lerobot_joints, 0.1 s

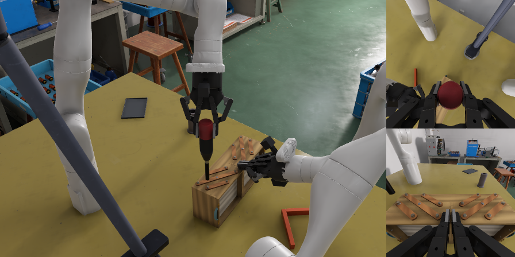R joints -10 50 -16 121 -76 58 -13, 388 -31 144, -13 92 -37, 99 14 0, 3. L joints 27 14 -11 93 -26 83 -68, 259 7 335, -40 -29 -87, -59 81 0, 35. Camera -348 -544 945, 57 56 -60, 68 -73 -4
{"right_j1.pos": -9.6, "right_j2.pos": 50.1, "right_j3.pos": -16.2, "right_j4.pos": 121.3, "right_j5.pos": -76.0, "right_j6.pos": 58.2, "right_j7.pos": -13.1, "right_grip.pos": 4, "left_j1.pos": 27.2, "left_j2.pos": 13.9, "left_j3.pos": -10.7, "left_j4.pos": 93.4, "left_j5.pos": -26.1, "left_j6.pos": 82.8, "left_j7.pos": -68.1, "left_grip.pos": 41}

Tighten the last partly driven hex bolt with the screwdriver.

{"right_j1.pos": -9.4, "right_j2.pos": 50.1, "right_j3.pos": -16.0, "right_j4.pos": 121.4, "right_j5.pos": -76.0, "right_j6.pos": 57.7, "right_j7.pos": -13.0, "right_grip.pos": 5, "left_j1.pos": 27.2, "left_j2.pos": 14.2, "left_j3.pos": -10.7, "left_j4.pos": 94.1, "left_j5.pos": -26.1, "left_j6.pos": 81.9, "left_j7.pos": -67.7, "left_grip.pos": 24}
